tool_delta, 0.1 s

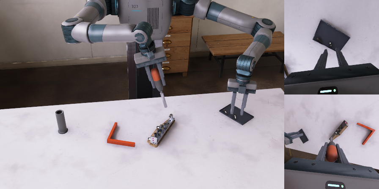R 68 772 1198, 27 96 4, -96 27 -4, 35. L 465 981 1258, -3 99 -14, 98 0 -21, 36. Base. Camera 1032, 0 57 82, 100 1 0

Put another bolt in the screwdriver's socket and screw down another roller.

R500500499500500500491 L504501508500486500476 B500500500
